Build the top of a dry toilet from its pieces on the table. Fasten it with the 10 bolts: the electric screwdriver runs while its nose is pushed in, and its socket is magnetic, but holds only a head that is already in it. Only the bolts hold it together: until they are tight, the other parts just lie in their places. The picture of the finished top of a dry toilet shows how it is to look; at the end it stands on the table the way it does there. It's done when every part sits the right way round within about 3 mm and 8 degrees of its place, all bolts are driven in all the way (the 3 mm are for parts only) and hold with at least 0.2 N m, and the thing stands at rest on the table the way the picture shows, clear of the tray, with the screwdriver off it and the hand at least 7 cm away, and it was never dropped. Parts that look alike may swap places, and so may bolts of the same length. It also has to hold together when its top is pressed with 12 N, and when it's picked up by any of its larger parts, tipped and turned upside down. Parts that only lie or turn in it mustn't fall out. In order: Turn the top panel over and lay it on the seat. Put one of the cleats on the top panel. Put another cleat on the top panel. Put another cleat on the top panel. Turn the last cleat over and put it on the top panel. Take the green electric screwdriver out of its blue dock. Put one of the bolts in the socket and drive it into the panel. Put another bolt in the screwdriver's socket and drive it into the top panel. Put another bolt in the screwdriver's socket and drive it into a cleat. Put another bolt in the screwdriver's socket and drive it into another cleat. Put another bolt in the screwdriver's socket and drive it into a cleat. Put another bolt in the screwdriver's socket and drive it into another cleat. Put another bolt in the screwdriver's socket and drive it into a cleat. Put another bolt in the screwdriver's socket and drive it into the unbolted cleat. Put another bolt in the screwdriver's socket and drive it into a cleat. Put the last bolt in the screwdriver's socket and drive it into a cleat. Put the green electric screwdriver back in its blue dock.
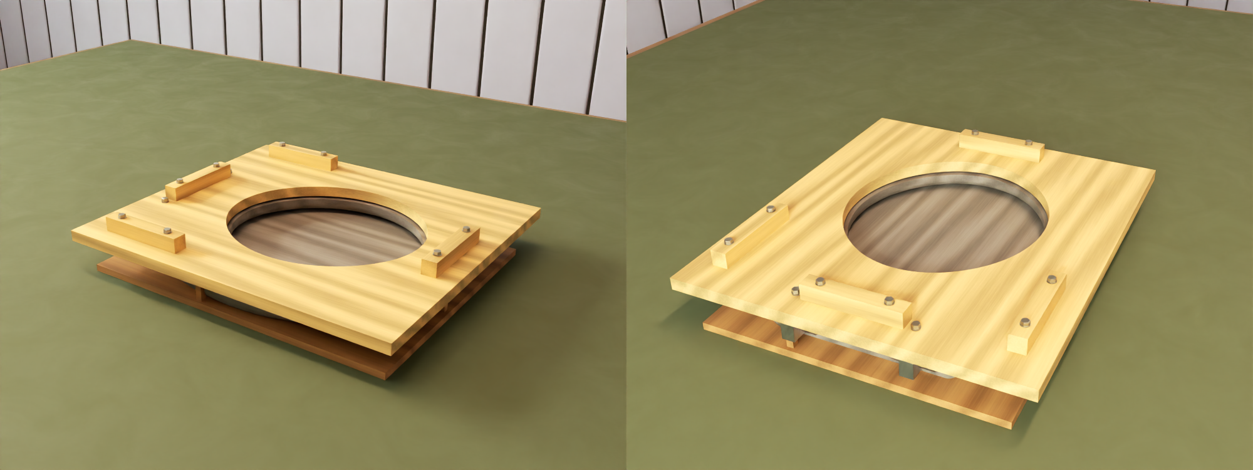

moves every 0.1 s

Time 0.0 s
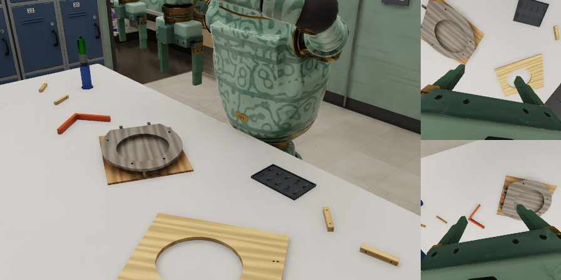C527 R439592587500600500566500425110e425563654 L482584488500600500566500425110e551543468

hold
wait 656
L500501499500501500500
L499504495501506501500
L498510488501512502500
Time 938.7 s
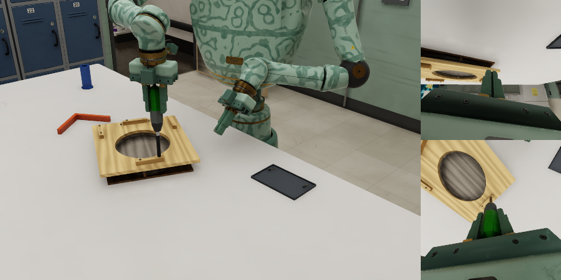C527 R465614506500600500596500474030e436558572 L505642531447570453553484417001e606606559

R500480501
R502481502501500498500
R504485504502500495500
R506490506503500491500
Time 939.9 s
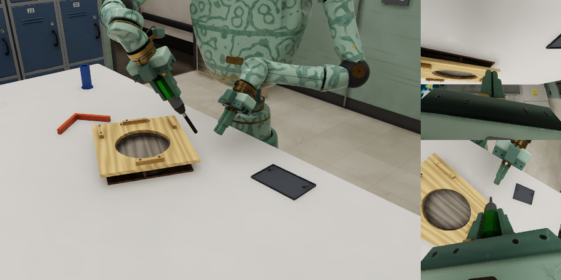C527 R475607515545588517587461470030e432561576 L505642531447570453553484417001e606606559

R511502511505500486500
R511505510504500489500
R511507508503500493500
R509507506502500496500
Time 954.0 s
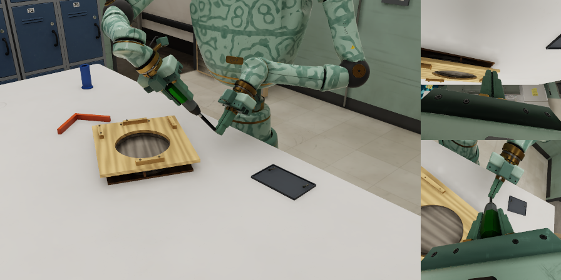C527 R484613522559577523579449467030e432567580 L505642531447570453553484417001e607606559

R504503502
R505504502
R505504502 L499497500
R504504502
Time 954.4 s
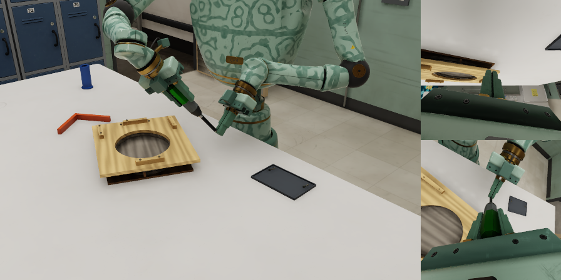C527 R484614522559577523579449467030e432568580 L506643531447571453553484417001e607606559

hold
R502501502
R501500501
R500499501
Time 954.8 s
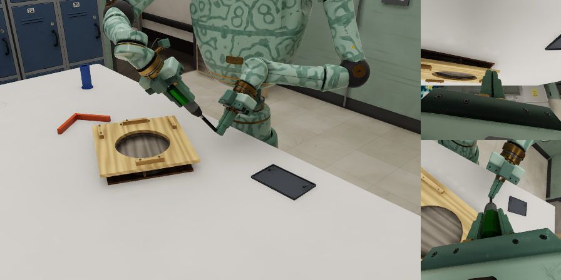C527 R485614523559577523579449467030e432568580 L505643531447571453553484417001e607606559

R500498500
R500498500
R500498500
R500499501
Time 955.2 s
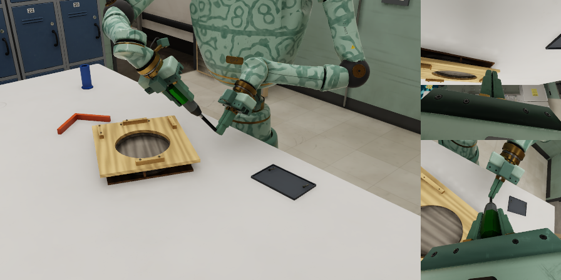C527 R484613522559577523579449467030e432568580 L505642531447570453553484417001e607606559

R500499501
hold
hold
hold
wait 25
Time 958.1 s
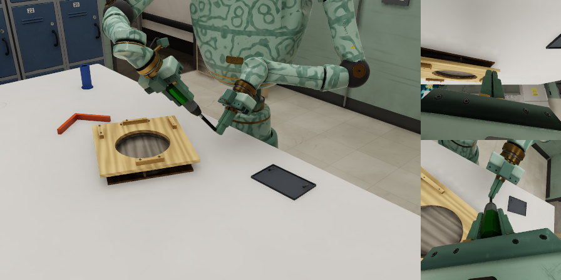C527 R484614522560577523579449467030e432568580 L505642531447570453553484417001e607606559

hold
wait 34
L500500500499500500515
L500500500499500500509
hold
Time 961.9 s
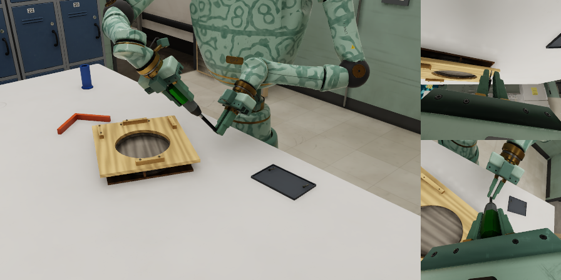C527 R484614522560577523579449467030e432568580 L505642531447570452553483417010e606606559

hold
R500498500 L501499502
R499497500 L502497503
R497495501 L505494504501500500500
R495493502499500501500 L509492505502500499500
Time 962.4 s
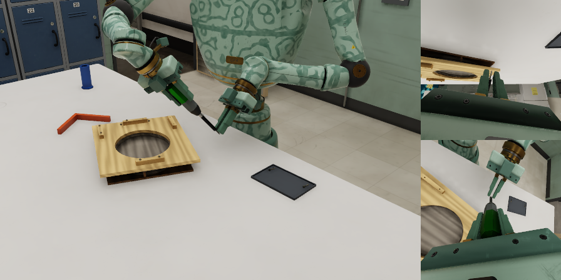C527 R484613522560577523579449467030e431567580 L505641531447570452553484417010e607605559

R494491506498499503500 L514493503503499498500
R493490512496498506500e483491508 L518496499505498496500e510494493
R493490519495496508500 L521501494509498494500
R492490524494496510500 L524506487512497491500
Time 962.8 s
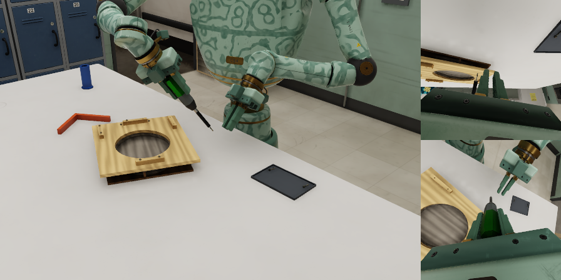C527 R481610526554582520583453471030e425564584 L512639532450575456554486417010e611603557

R491489527493495512500 L526509484513496490500
R491488529492495513500 L527510483514495489500
R492489530493494513500 L528511483514495489500
R492490529493494513500 L528510483513495489500
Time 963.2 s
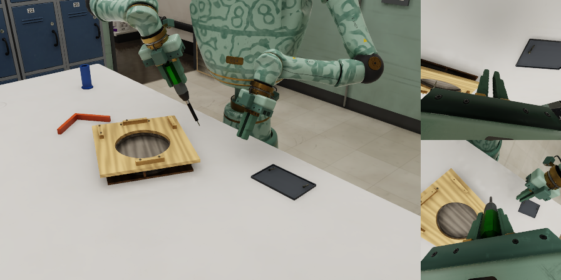C527 R478606539534593513593468483030e416560590 L524644524466589470558495419010e614599551

R492491529494494513500 L528509483513495488500
R492491529494494513500 L528509483513495488500
R491493529494494513500 L528508483513495488500
R491495528494495513500 L528508484513495488500
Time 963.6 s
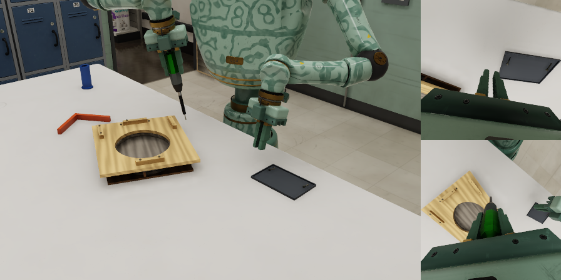C527 R475603549517598507598483492030e411554595 L534647518481597484562499422010e613595545

R492499524495495512500 L526508485511495489500
R494505518497496509500 L522511488509496491500
R496509512498497506500 L516514491507497493500
R498511507 L510518495504498495500
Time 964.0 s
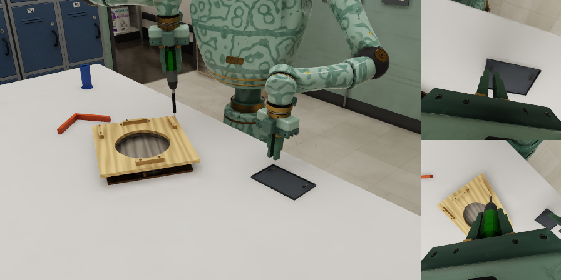C527 R472605558501600501600499499030e409552597 L544652511497600499568501426010e612593541

R500509503 L505518498
R500506501500500501500 L502516500
L500511500500500500500
L500506500
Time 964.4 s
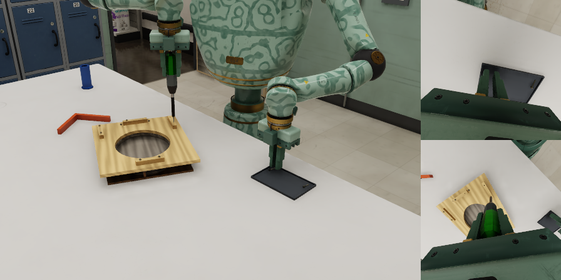C527 R472608559500600501600500499030e410554597 L545659511500600501568501427010e610594542

L500502500
L500502501
L500502500
L501501498
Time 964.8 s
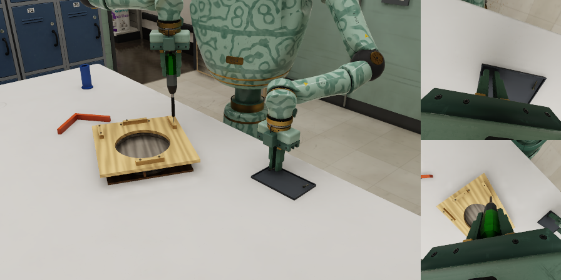C527 R472608559500600501600500499030e410554597 L545660511500600501568501427010e610595542

L503501496
L504501495
L504500496
hold
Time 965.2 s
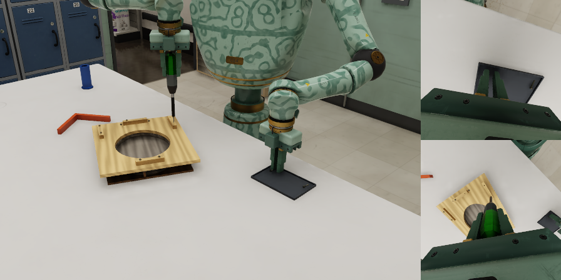C527 R472608559500600501600500499030e410554597 L547660509499600501568501427010e610594542

L501498499
L499496499
L496495499
L494495499
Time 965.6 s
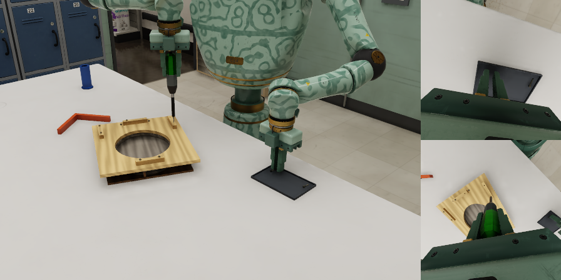C527 R472608559500600501600500499030e410554597 L546659508500600500568501427010e610594541

L492495499
L492495499
L493497499
L495498500
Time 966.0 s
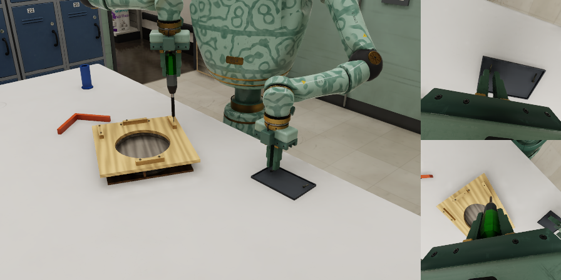C527 R471608559500600501600500499030e410554597 L543657508500600500568501427010e607594540

L497499500
hold
hold
hold
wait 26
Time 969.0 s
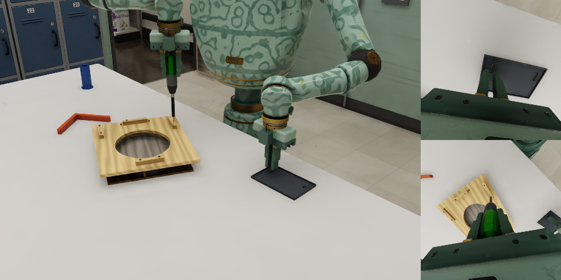C527 R472608559500600501600500499030e410554597 L542657508500600500568501427010e606594540

hold
hold
hold
hold
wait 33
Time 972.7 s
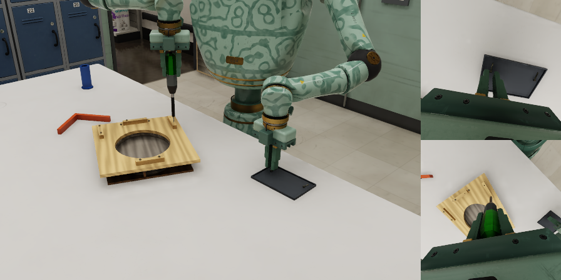C527 R472608559500600501600500499030e410554597 L542657508500600500568501427010e606594540

hold
hold
hold
hold
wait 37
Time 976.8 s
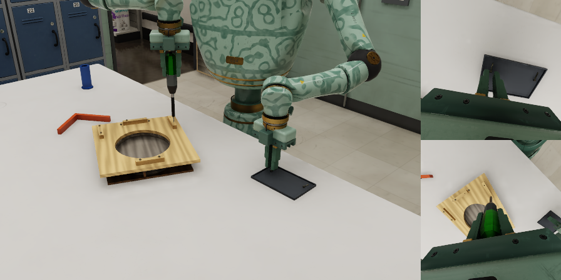C527 R472608559500600501600500499030e410554597 L542657508500600500568501427010e606594540

hold
hold
hold
hold
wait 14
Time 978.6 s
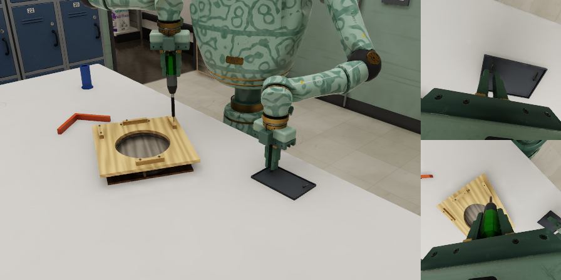C527 R472608559500600501600500499030e410554597 L542657508500600500568501427010e606594540

hold
R500500500 L502500502
L503500503
R501500500 L504501504
R501500500 L504501505500501500500
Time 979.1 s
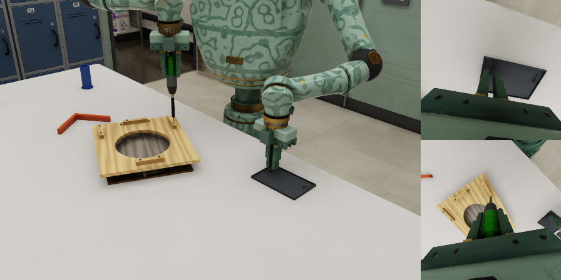C527 R472609559500600501600500499030e410554597 L543657509500600500568501427010e607594540

L505501505
R500500500 L504501504499501499500
R500500500 L503502503
R500501500 L501503502500500500500
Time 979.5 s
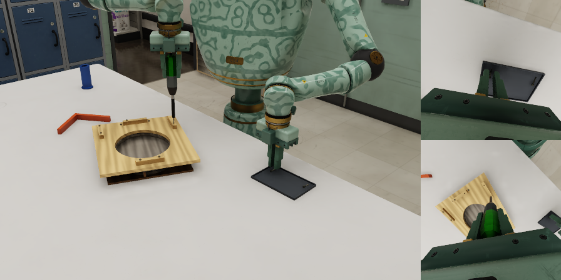C527 R472609559500600501600500499030e410555597 L545658510500600500567499426010e609594541

L500504501
R500500500 L500504500
R500500500 L500504500
L500503500
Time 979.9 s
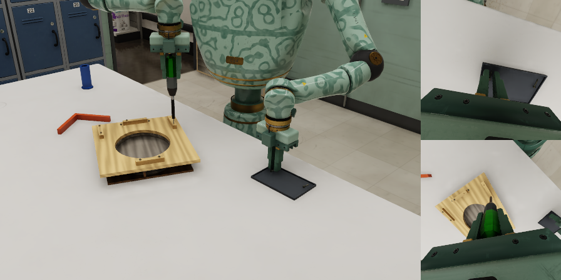C527 R471610559500600501600500499030e410555597 L545660510500600500567500426010e609595542

R501500501 L500503500
R501501501
R500503501
R500503500 L501500501
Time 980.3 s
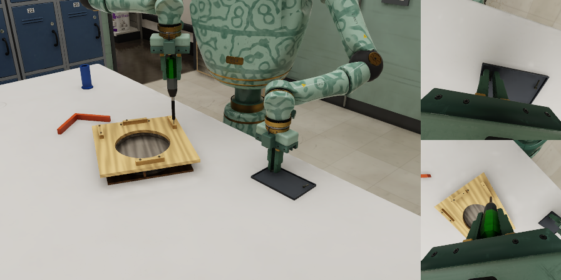C527 R472611559500600501600500499030e410556597 L545661510500600500567500426010e608595542

R500503500
R500503500
R500502501
R500501501
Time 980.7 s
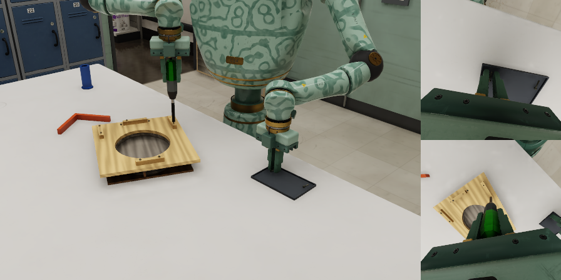C527 R472612559500600501600500499030e410557598 L545661510500600500567500426010e609595542

hold
hold
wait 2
Re498461489 Le502492491
hold
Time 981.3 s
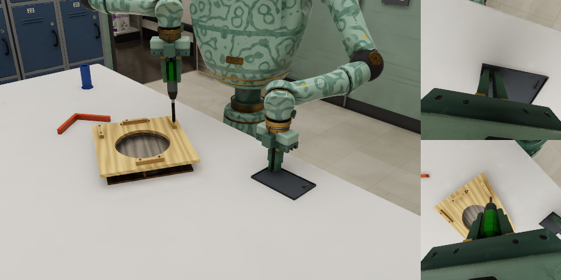C527 R472613559500600500600500499030e410552596 L545661510500600500567500426009e609594541

hold
hold
hold
hold
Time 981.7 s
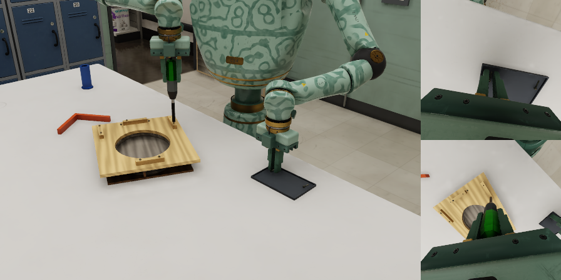C527 R472612559500600500600500499030e409547595 L545661510500600500567500426010e609593540

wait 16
R500500500
R500499500
hold
R500498501
hold
hold
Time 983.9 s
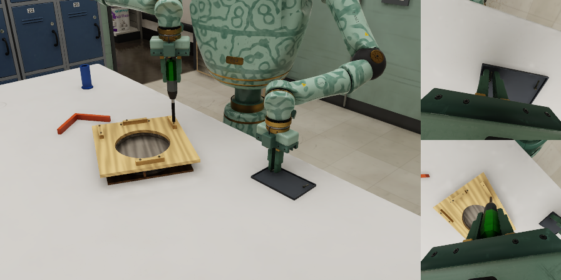C527 R472612559500600500600500499030e409547595 L545661510500600500567500426010e609593540

R500499500
R500500500
hold
hold
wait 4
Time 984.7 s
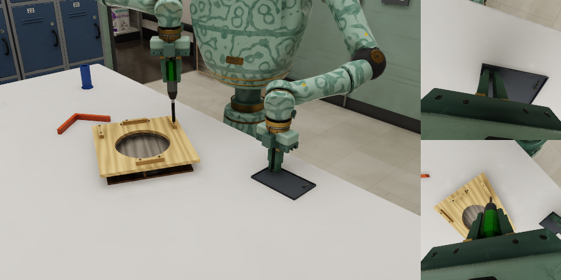C527 R472612559500600501600500499030e410547595 L545661510500600500567500426010e609593540

Re501486496
hold
hold
hold
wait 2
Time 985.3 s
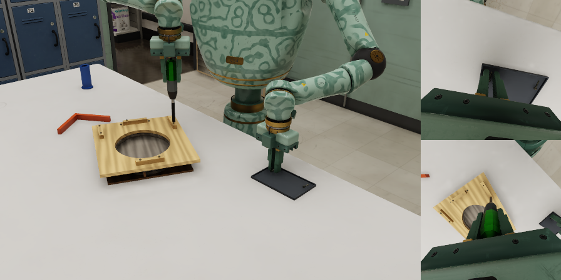C527 R472612559500600501600500499030e410543594 L545661510500600500567500426010e609593540

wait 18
R500499501
R500498501
hold
hold
R500499500
R500500500
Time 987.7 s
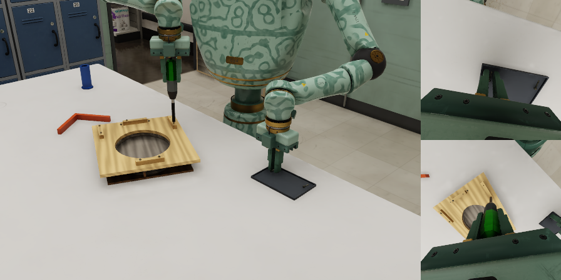C527 R472612559500600500600500499030e410544594 L545661510500600500567500426010e609593540

hold
hold
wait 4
Re501489497
hold
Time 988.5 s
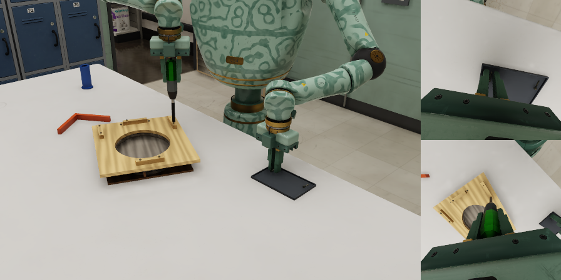C527 R472612559500600501600500499030e410542594 L545661510500600500567500426010e609593540

hold
hold
hold
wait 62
L500499500500500500490
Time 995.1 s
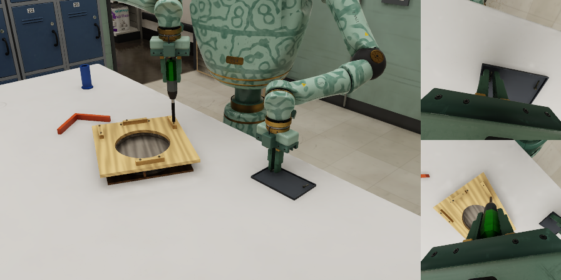C527 R472612559500600501600500499030e410541593 L545661510500600500567500426010e609593540

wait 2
L500500500
hold
R500501501 L500497500
L499492501
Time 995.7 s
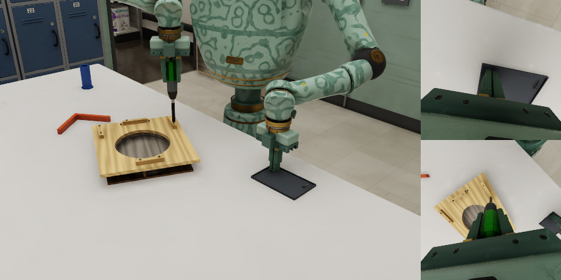C527 R472612559500600501600500499030e410541593 L545660510500600500567500426001e609593540

R500502501 L497486502499501501500
R499504500 L493480503498501503500
R499505500 L486479506495502505500
R500505500 L480481509492503508500
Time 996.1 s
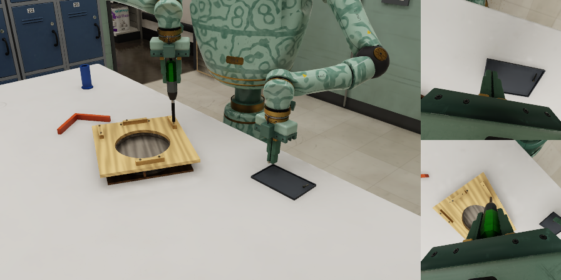C527 R472613559500600501600500499030e410541593 L543654511497600498567500425001e611591539

R500505501 L474487512489504510500
R500505501 L470491514488505512500
L467493516487506513500
L467494516487505513500
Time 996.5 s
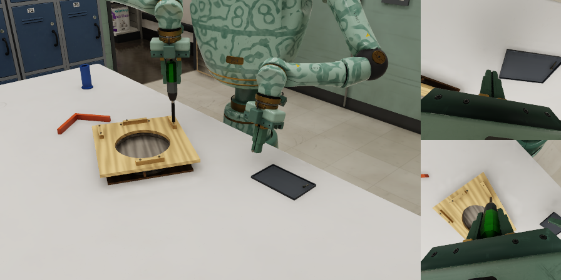C527 R472614559500600501600500499030e410542593 L532649516482597483562498421001e612595543

L468494516486505513500
L468493516486505512500
L468491516485505512500
R500505501 L468490516485504512500
